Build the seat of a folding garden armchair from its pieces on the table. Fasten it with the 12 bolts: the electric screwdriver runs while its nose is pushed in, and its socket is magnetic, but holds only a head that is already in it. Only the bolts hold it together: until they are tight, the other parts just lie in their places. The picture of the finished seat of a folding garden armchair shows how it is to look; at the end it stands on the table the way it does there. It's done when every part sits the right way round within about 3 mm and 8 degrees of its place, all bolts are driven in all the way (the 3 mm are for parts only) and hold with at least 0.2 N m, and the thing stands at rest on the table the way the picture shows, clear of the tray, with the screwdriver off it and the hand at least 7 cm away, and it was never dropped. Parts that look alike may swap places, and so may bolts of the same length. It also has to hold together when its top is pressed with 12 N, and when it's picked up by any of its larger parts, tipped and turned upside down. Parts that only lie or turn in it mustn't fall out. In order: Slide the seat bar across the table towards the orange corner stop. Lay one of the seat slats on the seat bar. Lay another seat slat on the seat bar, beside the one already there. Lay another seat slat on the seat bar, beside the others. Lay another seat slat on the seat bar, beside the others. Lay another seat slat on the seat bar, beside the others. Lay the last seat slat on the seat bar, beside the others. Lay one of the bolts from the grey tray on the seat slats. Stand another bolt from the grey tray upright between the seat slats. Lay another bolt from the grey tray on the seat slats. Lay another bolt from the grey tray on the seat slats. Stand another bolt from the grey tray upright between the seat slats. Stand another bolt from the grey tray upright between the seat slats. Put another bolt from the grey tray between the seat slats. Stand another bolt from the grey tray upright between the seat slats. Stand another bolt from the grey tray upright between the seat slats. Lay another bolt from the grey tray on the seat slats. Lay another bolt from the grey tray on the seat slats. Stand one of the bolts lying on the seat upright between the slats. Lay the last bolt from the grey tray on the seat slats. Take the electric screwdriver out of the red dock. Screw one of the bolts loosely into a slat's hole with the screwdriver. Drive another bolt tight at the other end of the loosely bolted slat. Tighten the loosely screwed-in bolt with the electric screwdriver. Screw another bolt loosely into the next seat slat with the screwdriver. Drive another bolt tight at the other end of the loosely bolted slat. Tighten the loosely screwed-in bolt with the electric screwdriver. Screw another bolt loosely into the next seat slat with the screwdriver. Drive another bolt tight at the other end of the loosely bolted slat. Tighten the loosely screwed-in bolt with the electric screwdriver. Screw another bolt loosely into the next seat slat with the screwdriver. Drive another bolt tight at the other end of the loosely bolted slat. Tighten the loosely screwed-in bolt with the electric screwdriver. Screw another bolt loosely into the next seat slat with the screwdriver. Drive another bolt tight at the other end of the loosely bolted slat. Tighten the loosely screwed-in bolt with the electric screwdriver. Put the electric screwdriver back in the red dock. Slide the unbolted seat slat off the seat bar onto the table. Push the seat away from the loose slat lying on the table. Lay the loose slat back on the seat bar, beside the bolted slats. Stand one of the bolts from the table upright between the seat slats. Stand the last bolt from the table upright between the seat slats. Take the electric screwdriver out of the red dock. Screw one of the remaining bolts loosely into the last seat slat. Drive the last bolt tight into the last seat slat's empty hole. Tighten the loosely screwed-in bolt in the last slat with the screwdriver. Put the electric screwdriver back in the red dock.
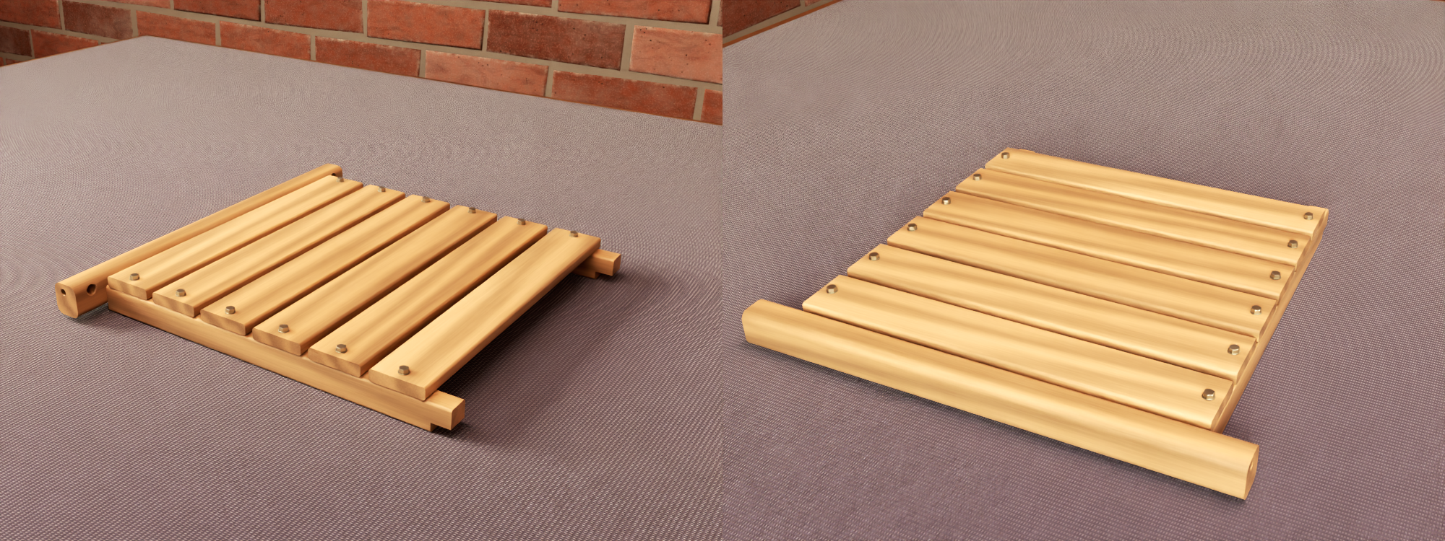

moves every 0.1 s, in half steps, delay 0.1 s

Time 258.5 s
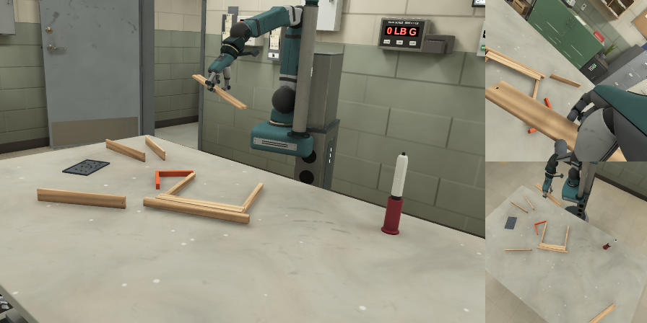C517 R488553626500600500431500427020t517523607i517571607m506545563e564483713

R498500504
hold
hold
hold
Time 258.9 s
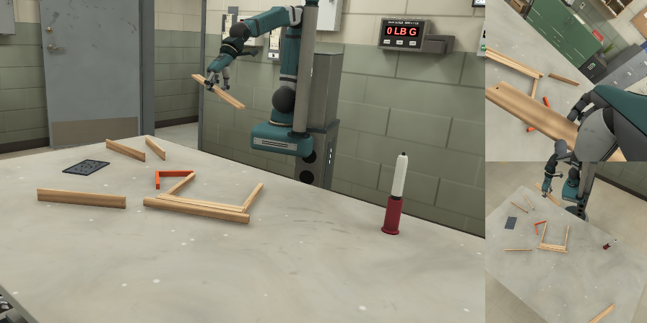C517 R487553627500600500431500428020t517523607i517571607m506545563e564483713

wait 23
R500500498
R502510482500496500500
R502524462500490502500
R500538440502486502500
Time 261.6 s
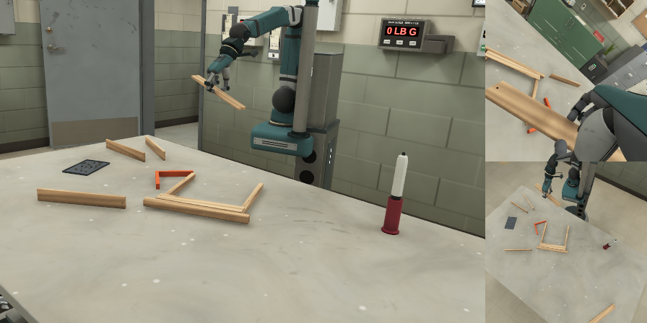C517 R487554624500600500432500426020t517523607i517571607m506545563e563483712

R498546426502484502500
R500550418502482502500
R502550414502482504500
R502548412500482504500
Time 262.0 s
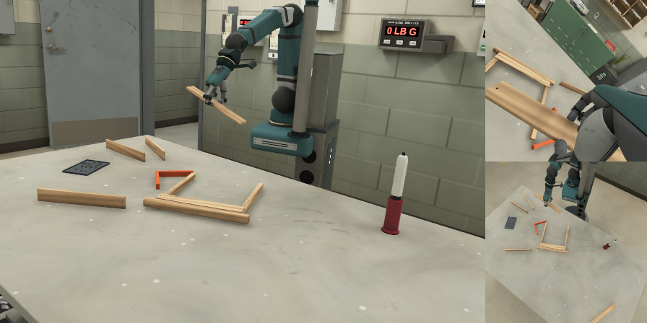C517 R486565607498600502443501418020t517523607i517571607m506545563e551483698

R502550412500484504500
R504550412500484504500
R506552412500484504500
R506550412500484504500
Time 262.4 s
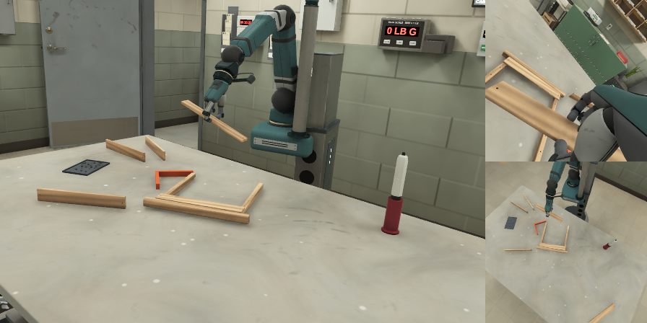C517 R486576590495600503453501412020t517523607i517571607m506545563e542486683

R504550412500486504500
R504548412500486504500
R504548412500486504500
R502548410500486504500
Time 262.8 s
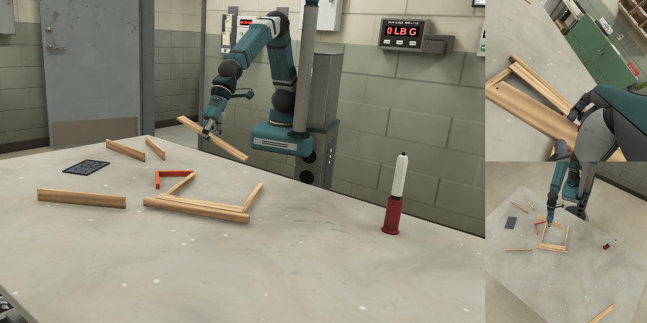C517 R486585574493600504461501408020t517523607i517571607m506545563e537492671

R500546410500488504500
R502544418500488504500
R504542428498490504500
R504534444498492502500
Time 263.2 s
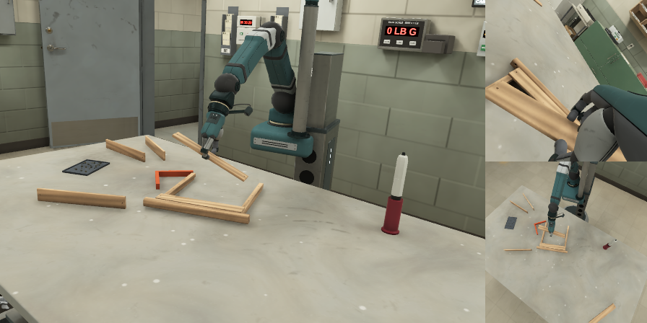C517 R486595555490599504470501405020t517523607i517571607m506545563e531504653

R502524460
R500510480498498502500
R500502494
hold
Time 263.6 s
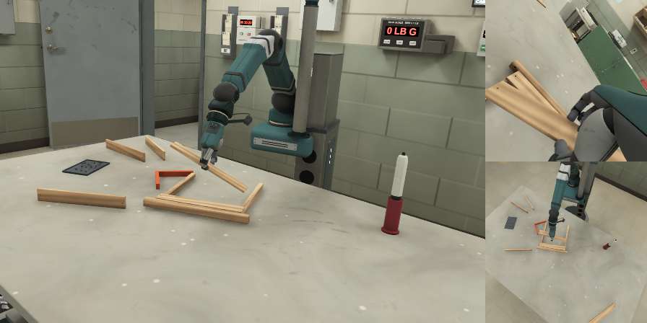C517 R486599549489599504472500404020t517523607i517571607m506545563e530509649

R500500500500500500500
R500500500
hold
hold
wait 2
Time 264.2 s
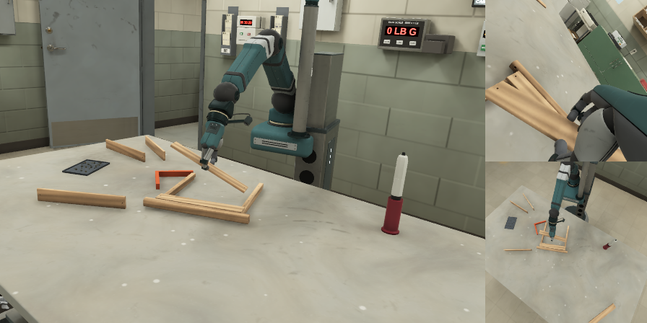C517 R486599549489599503472500404020t517523607i517571607m506545563e530509649

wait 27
R502502500
R510516498500498500500
R518534498
R514542498500498500500
R506542500
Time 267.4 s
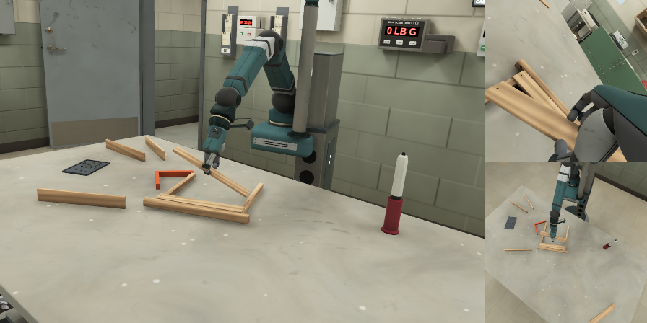C517 R489604549489599503473500404020t517523607i517571607m506545563e530510647

R496538502
R492538502500502500500
R490538502
R490536502
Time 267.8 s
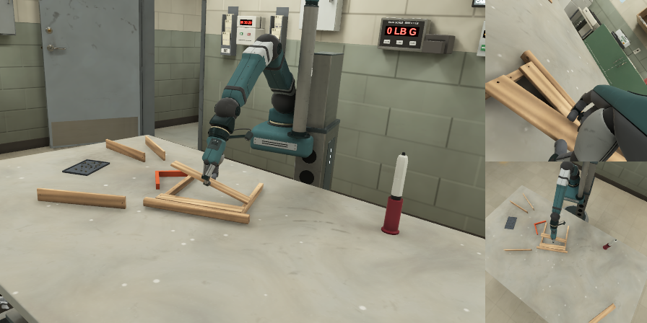C517 R488611549489599504473500404020t517523607i517571607m506545563e529513645

R494536502
R496534502
R498530500
R496520500
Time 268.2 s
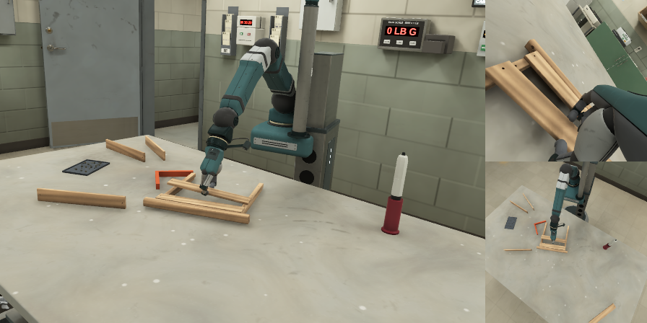C517 R487620549489599504473501404020t517524607i517571607m506545563e527517642

R498510500
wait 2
Rt501510497
hold
Rt501508498i501492497
Rt500503499i500497499
R498500502t500499500i500501500
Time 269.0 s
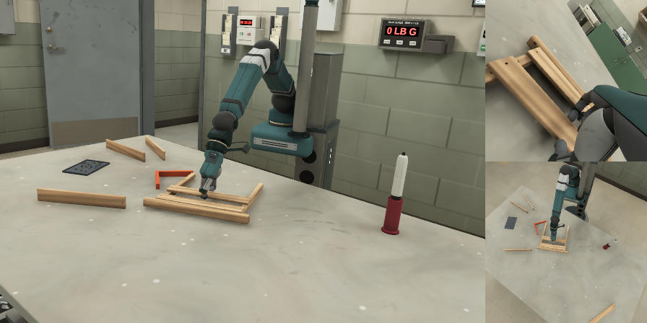C517 R486621549489599504473500404020t517523607i517571607m506545563e527518642

Rt500497500i500503500
hold
hold
Rt499497500i499503500
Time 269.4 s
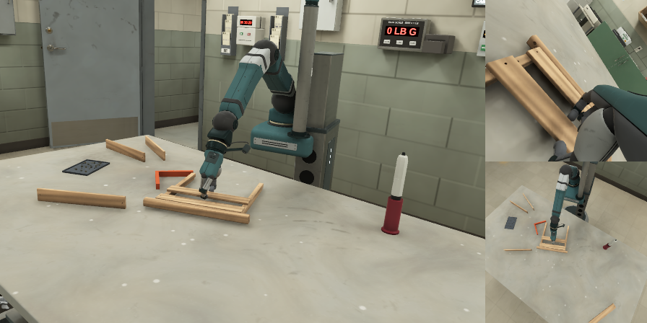C517 R486621549489599504473500404024t517521607i517573607m506545563e527518642

R500496500t499497500m500499505
R500494500m500499506
Rm500500506
Rm500500506
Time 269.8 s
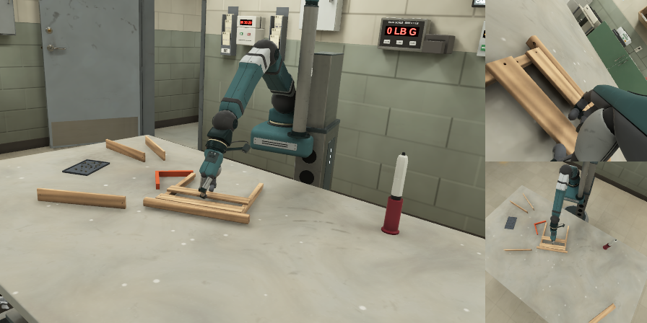C517 R486620549489599504473500404027t516518607i516576607m506544567e527518642

Rm500500505
Rm500499504
hold
Rm500500501
Rm500500501
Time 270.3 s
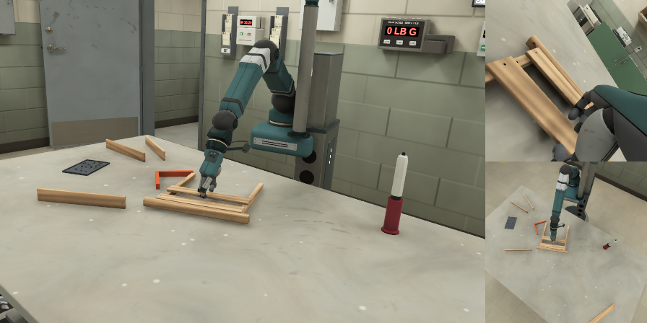C517 R486620549489599504473500404027t516518607i516576607m506544574e527518642

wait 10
R502498502492506500500
R506498506478512500500
R508496508468516498500
R508496508466516498500
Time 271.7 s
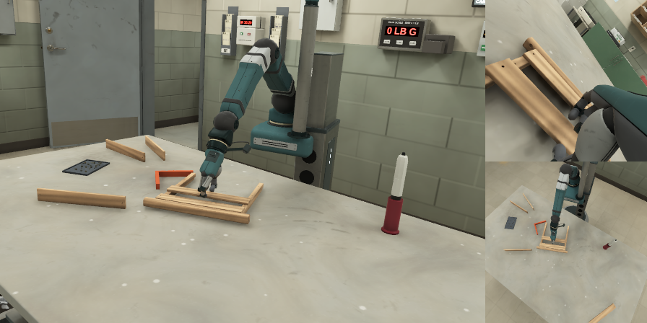C517 R487620549489599497469494405027t516518607i516576607m506543574e528516643

R522498502472510498500
R542498496480502498500
R564500486490494498500
R580504480496488500500
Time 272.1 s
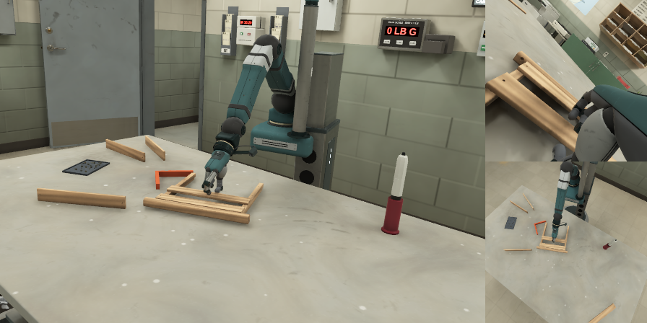C517 R493619549490597477462475411027t516518607i516576607m506543574e531513644

R584504474498486500500
R580500472500486500500
R556498472500490500500
R524496474
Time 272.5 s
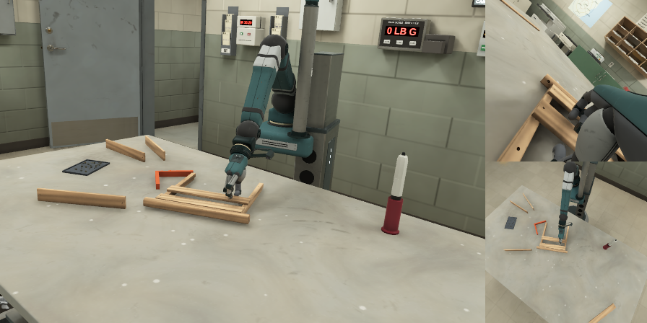C517 R507620544492597476470474408027t516518607i516576607m506543574e536513642

R502496474
R494498474
R494498478
R496498484500500500500
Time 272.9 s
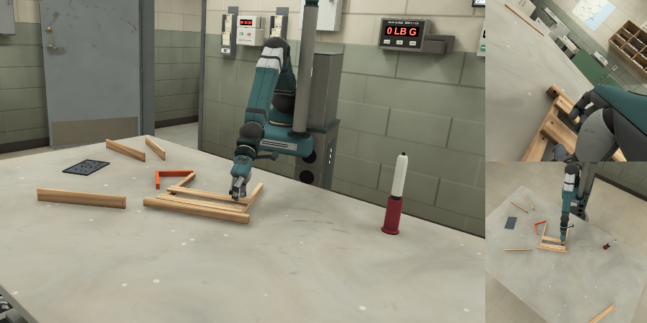C517 R509619538493597475472474408027t516518607i516576607m506543574e537516640

R498498490
R498498494
R498498496
hold
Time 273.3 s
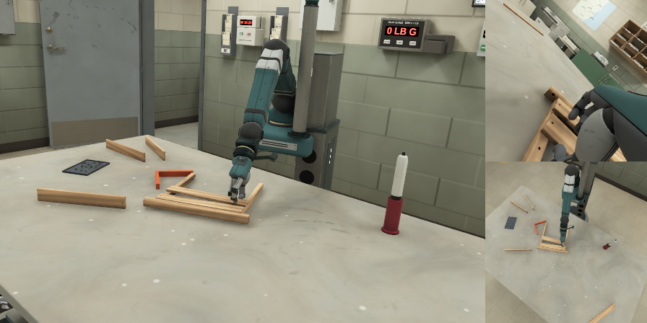C517 R509619536493597476472475407027t516518607i516576607m506543574e536517639

R500500498
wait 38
R500500500
R500500498
hold
hold
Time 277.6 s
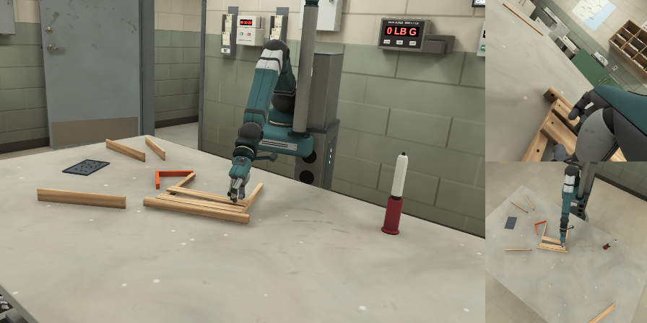C517 R509619536493597475472474408027t516518607i516576607m506543574e536517639

R500500500
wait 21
R498500502
R484500514500504500500
R466500526500506500500
R442498534500510500500
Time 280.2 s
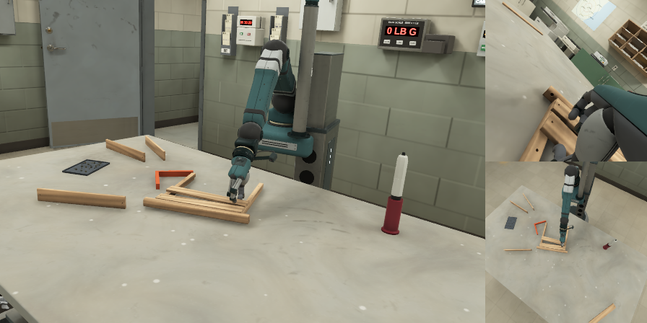C517 R507619537492597476470474408027t516518607i516576607m506543574e535516640

R424498536500514500500
R414500536500516500500
R410500538500516500500
R408500540500516500500
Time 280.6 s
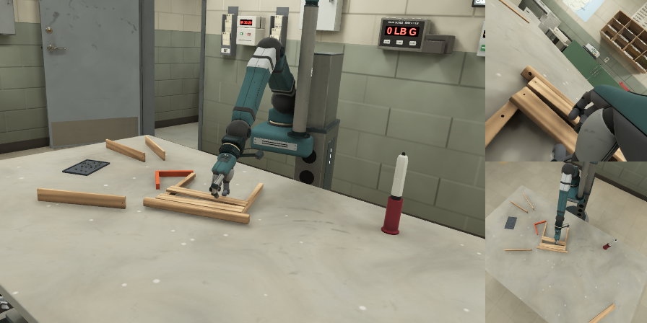C517 R491619544490597476462474411027t516518607i516576607m506543574e529515643

R410498538500516500500
R410500536500516500500
R408500534502514500500
R410500532502514502500
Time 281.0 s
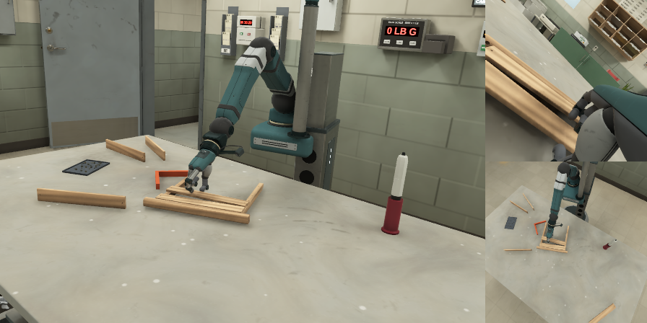C517 R475619551488597477453474416027t516518607i516576607m506543574e523516645

R420496526500512502500
R448498508500508500500
R474500490
R488500478
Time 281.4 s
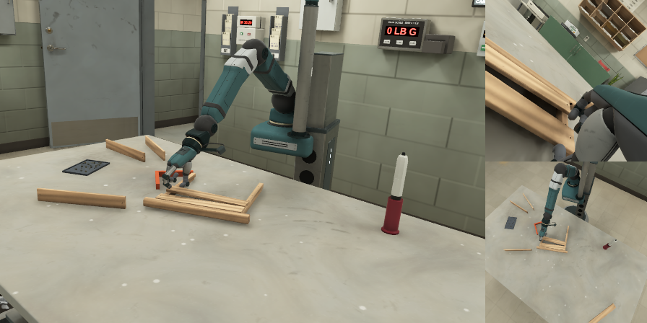C517 R460619555486597479446475420027t516518607i516576607m506543574e518518647

R494500478500498502500
R496500482
R498500488
R498500492
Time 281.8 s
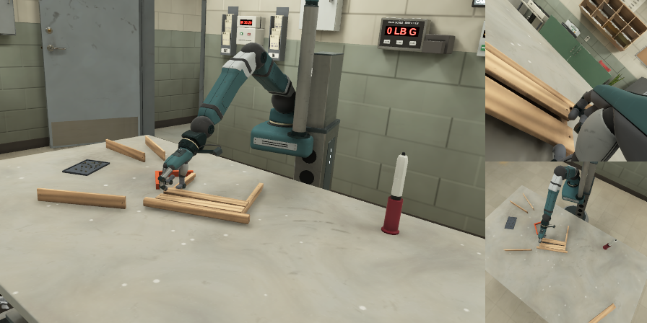C517 R458619551486597479447475419027t516518607i516576607m506543574e517521645

R498500494
R500500496
R502500498
hold
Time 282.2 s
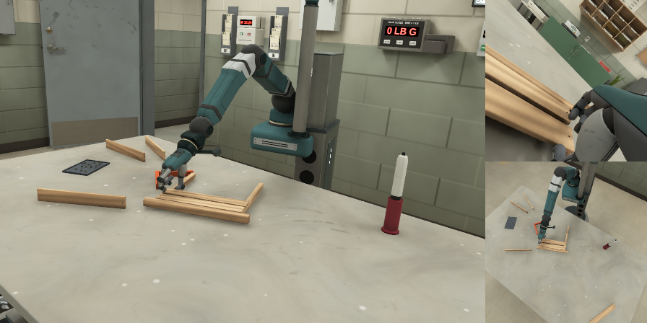C517 R458619549486597479447475419027t516518607i516576607m506543574e516522644

R502500498500500500500
hold
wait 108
R500496502
R504480510
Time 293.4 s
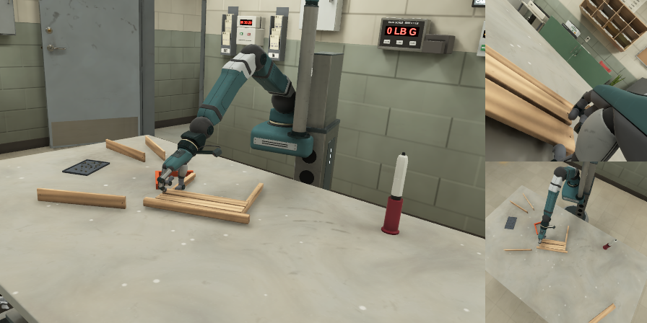C517 R458619549486597479447475419027t516518607i516576607m506543574e517522644

R508460520
R518436524
R528422526502500498500
R546422532504498496500
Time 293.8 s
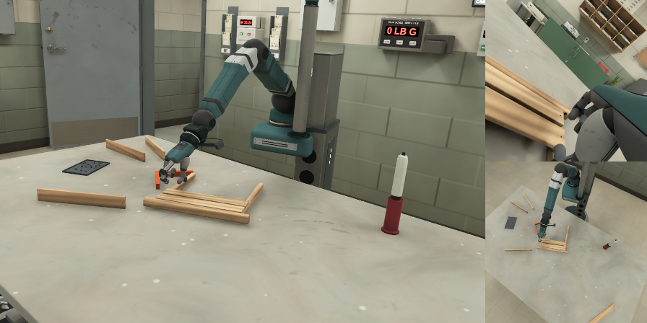C517 R461610553486597479447474419027t516518607i516576607m506543574e521513650

R562430540508496494500
R570436544508494494500
R570438546508494496500
R570438548508494496500
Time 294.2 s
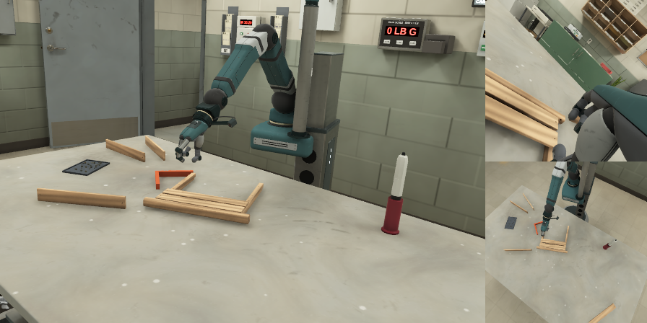C517 R472597560489598482448479417027t516518607i516576607m506544574e527503658

R570438546510494494500
R568438544510492494500
R568438544510492496500
R568440546510492496500
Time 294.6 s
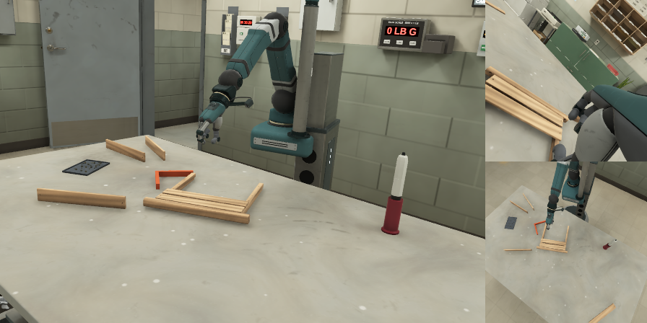C517 R486584570493599487452485414027t516518607i516576607m506544574e537492670

R568440546510492494500
R568440544508492494500
R566440542508492496500
R568438542510490496500
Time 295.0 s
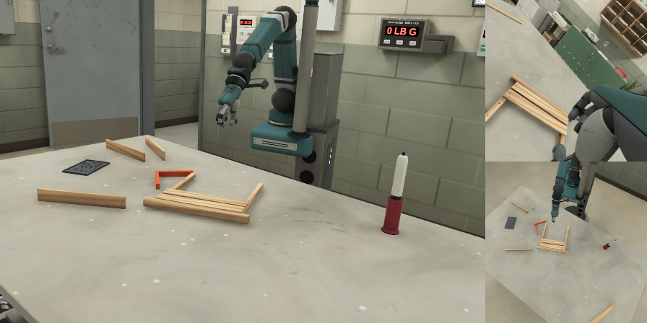C517 R501570581496600492457491410027t516518607i516576607m506544574e548484687

R570436542510490496500
R568440540508490496500
R560448538508492496500
R546462528508492496500
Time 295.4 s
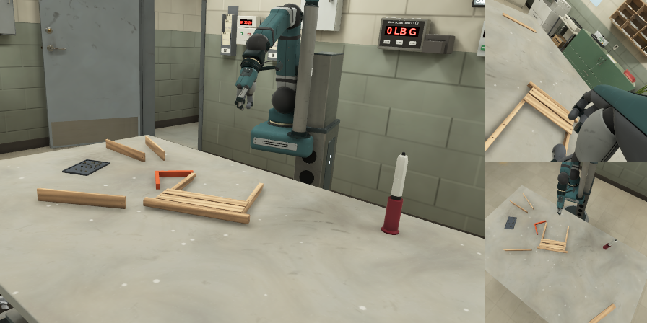C517 R513559589498600497462496407027t516518607i516576607m506544574e553483697

R532474516
R518486506
hold
hold
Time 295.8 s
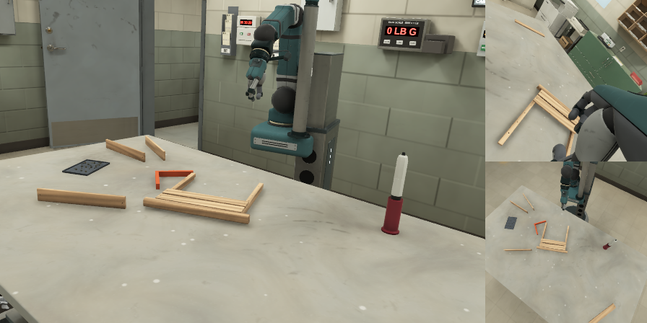C517 R520554594500600500466500406027t516518607i516576607m506544574e556482703

hold
hold
hold
B496500498
R498500502 B488500496
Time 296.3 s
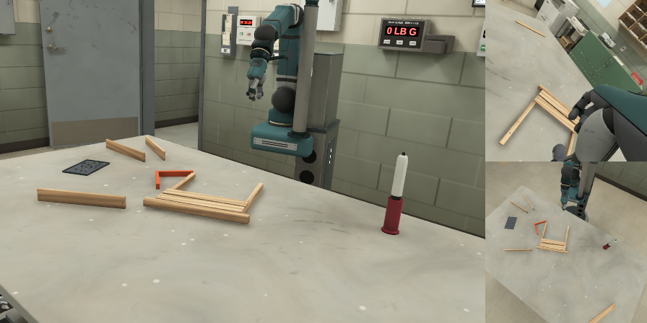C517 R520554594500600500466500406027t516518607i516576607m506544574e556482703

R496500504 B479500492
R494500504500502500500 B472500489
R488500506500504500500 B464501485
R488500506 B457501483
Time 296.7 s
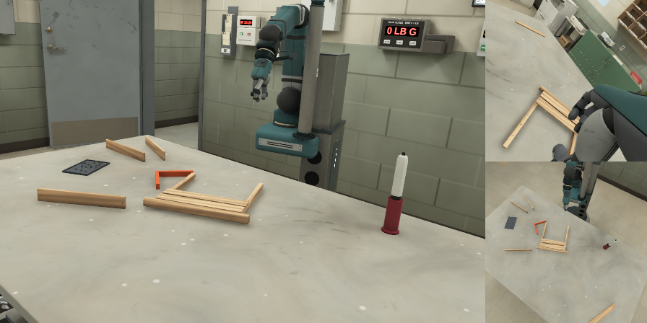C517 R524554592500600500464500407027t516518607i516576607m506544574e563482700

R492498506500502500500 B450501482
R494498504 B445501481
R494500504500502500500 B439501477
R492500506 B435502476
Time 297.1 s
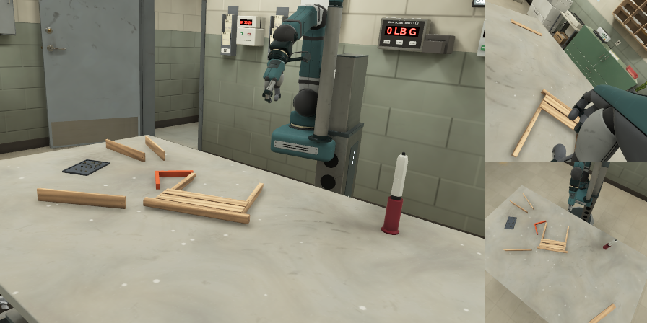C517 R535553587500600500457500410027t516518607i516576607m506544574e581482693

R494500506500502500500 B431502475
B428502475
B426502475
R500500500 B425502474
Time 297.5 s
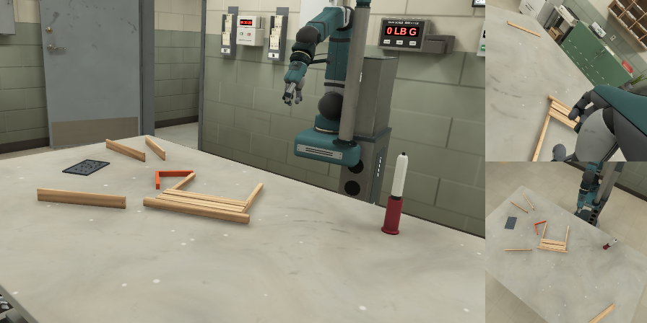C517 R551554579500600500449500414027t516518607i516576607m506544574e606482680

R496500502 B425502474
B426502474
B428502475
R500500500 B431502476
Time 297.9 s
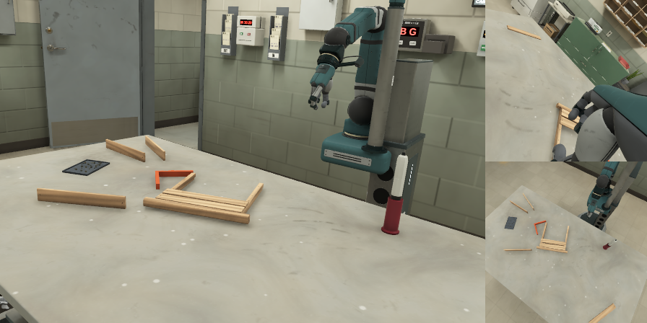C517 R569554567500600500443500418027t516518607i516576607m506544574e632482663

B434502477
R502500498 B438501479
R504500496 B443501481
R504500494500498500500 B449501482
